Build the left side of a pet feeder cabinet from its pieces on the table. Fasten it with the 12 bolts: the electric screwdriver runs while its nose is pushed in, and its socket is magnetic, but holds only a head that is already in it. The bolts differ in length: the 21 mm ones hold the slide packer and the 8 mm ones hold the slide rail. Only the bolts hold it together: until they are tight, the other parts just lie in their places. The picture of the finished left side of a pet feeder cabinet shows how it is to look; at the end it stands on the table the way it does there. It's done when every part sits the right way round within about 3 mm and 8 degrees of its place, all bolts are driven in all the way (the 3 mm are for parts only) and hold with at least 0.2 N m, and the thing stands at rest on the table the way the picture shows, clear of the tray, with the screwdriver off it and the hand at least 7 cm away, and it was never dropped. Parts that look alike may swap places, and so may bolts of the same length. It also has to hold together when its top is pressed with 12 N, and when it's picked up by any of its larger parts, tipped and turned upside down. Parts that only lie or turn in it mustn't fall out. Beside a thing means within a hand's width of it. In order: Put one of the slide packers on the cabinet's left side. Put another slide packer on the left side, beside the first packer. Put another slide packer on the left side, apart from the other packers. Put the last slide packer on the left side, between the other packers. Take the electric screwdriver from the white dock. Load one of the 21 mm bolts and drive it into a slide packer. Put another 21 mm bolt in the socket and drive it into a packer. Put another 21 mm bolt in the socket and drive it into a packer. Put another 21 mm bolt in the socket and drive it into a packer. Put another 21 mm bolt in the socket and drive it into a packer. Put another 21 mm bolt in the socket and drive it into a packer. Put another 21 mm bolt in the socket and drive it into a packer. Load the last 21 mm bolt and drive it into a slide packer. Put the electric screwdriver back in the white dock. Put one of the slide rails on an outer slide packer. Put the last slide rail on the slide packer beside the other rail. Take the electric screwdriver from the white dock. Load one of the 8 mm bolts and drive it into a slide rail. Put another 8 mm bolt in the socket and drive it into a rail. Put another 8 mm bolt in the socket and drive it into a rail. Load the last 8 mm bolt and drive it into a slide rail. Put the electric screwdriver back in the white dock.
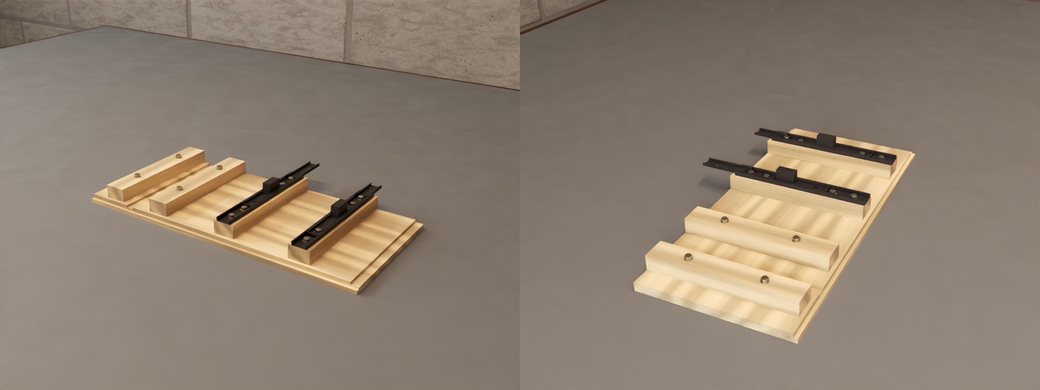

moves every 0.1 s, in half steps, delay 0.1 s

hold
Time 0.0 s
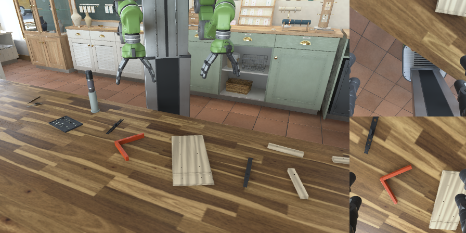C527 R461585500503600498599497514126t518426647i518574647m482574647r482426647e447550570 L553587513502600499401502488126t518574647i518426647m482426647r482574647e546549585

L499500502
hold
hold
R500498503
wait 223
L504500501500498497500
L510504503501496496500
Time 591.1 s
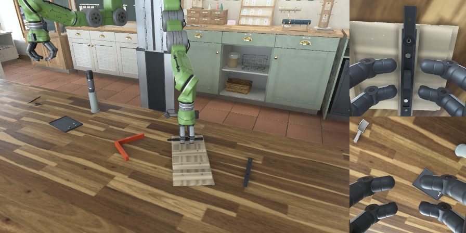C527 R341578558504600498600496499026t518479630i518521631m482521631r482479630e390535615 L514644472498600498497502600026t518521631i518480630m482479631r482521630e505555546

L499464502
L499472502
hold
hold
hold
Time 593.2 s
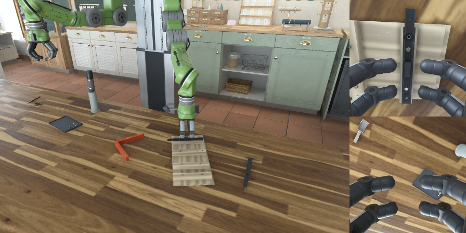C527 R341578558504600498600496499026t518479630i518521631m482521631r482479630e390535615 L513640472498600498497502600024t518520630i518480630m482481630r482520630e505554547

L500522503498504499500t500498499i500503499m500503499r500497499
L499522502
L500518500t500501501i500499501m500499501r500501501
L500514503t500501501m500498501r500501501
L500510503
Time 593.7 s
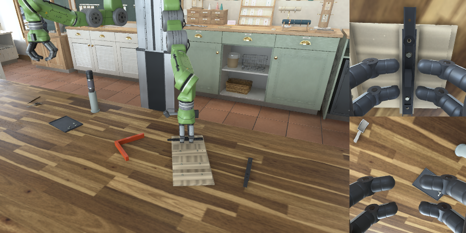C527 R341578558504600498600496499026t518479630i518521631m482521631r482479630e390535615 L513645472499600498499502600020t518518630i518482630m482483630r482518630e505555546

hold
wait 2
Lt500499500i500501500m500501500r500499500
Lt500497499i500503499m500503499r500497499
hold
Lm500503499r500497499
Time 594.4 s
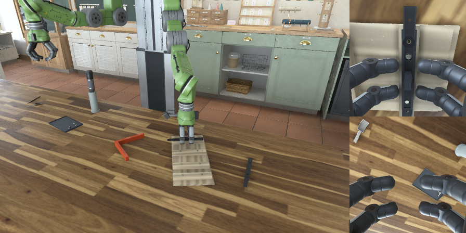C527 R341579558504600498600496499026t518479630i518521631m482521631r482479630e390535615 L513646472499600497499503600017t518516630i518484630m482484630r482516630e505556546

Lt500499500i500502500
Lt500499500
Lt500499500m500501500r500499500
Lt500498500i500502500m500502500r500498500
hold
Lm500502500
Lt500499500i500502500r500498500
Lt500498500
Lm500502499
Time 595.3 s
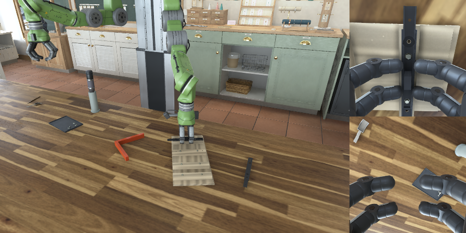C527 R341578558504600498600496499026t518479630i518521631m482521631r482479630e390535615 L513646472499600497499503600011t518513630i518487630m482487630r482513630e505555546

hold
Li500502499
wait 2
Lt500498499r500498499
Lm500502500
L502500501
hold
L500502500
L500502500
hold
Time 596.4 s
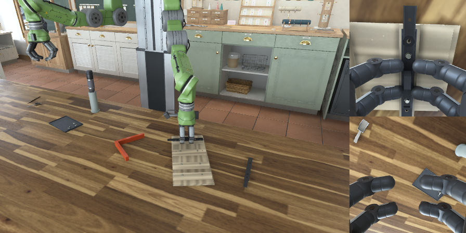C527 R341579558504600498600496499026t518479630i518521631m482521631r482479630e390535615 L513646472499600497499502600010t518513630i518487630m482487630r482513629e505555545

L502502501
L503500502
L502500504
L499500504i500502500m500502500r500498500
hold
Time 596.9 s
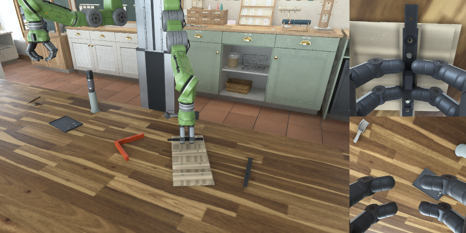C527 R341578558504600498600496499026t518479630i518521631m482521631r482479630e390535615 L514646471499600497499503600007t518511629i518488630m482488630r482511629e505556545

hold
L498500503t500499500m500502499
hold
Lt500500501
L499500502i500501500m500501500r500500501
Lr500501501
L500500503t500501501
Lt500500501
L502500504t500501500i500500501m500500501
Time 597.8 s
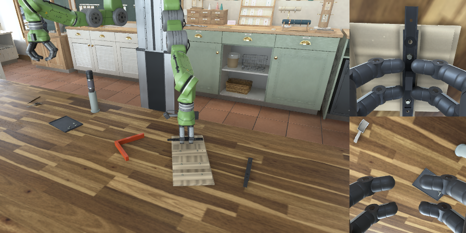C527 R341579558504600498600496499026t518479630i518521631m482521631r482479630e390535615 L513646471499600497499503600007t518511630i518488630m482488630r482511630e505555545

Lt500503501i500498501m500498501r500502501
Lt500507501i500494500m500494500r500506500
Lt500509501i500491500m500491500r500509501
Lt500508501i500491501m500491501r500509501
Lt500506501i500493501m500493501
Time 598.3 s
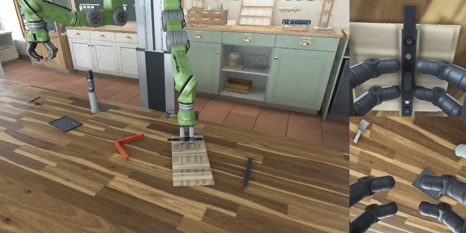C527 R341578558504600498600496499026t518479630i518521631m482521631r482479630e390535615 L514647472499600498499502600023t518520631i518481630m482481630r482519630e505556546

Lt500502500i500498500m500498500
Lr500501500
Lt500499500
hold
L499496502
L499486502
L500474503
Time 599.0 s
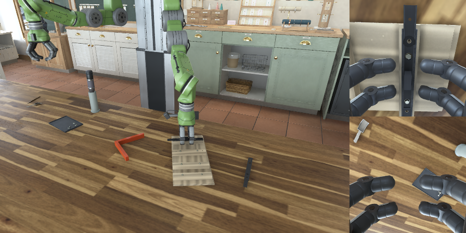C527 R341578558504600498600496499026t518479630i518521631m482521631r482479630e390535615 L513646472499600497499503600027t518521631i518479631m482479630r482521631e505556546

L500466503
L500466503
L499476502
hold
hold
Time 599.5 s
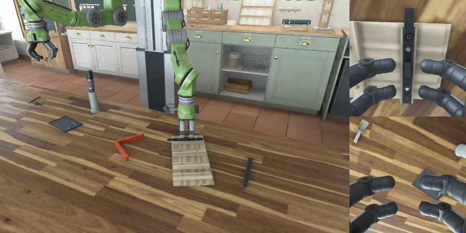C527 R341578558504600498600496499026t518479630i518521631m482521631r482479630e390535615 L513640472499600497499503600027t518521631i518479631m482479630r482521631e505554547

L500498500
hold
hold
hold
hold
L500498503
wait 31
L500494503
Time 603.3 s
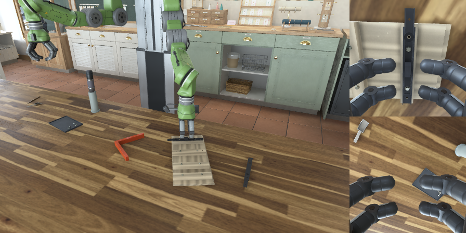C527 R341579558504600498600496499026t518479630i518521631m482521631r482479630e390535615 L513640472499600497499503600027t518521631i518479631m482479630r482521631e505554547

L499486502500502500500
L493478502500508500500
L482474506500522500500
L469476511500538500500
L454484512500554500500
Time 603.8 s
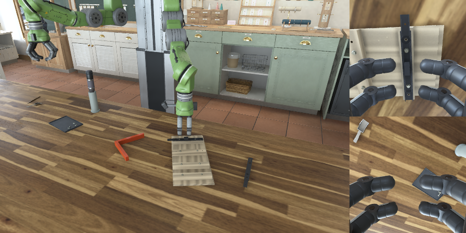C527 R342578558504600498600496499026t518479630i518521631m482521631r482479630e390535615 L511636472498600498510503600027t518521631i518479631m482479630r482521631e504554548

L444490512500564500500
L442496513500570500500
L440496511500570500500
L440496514500570500500
L442496515500570500500
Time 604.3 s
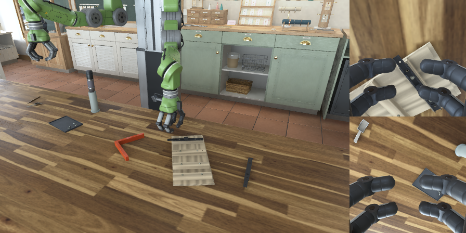C527 R341579558504600498600496499026t518479630i518521631m482521631r482479630e390535615 L496634475498600498563503578027t518521631i518479631m482479630r482521631e499556552

L442496515500572500500
L442498515502572501500
L440496514502570501500
L442496513500570500500
L440496514500570500500
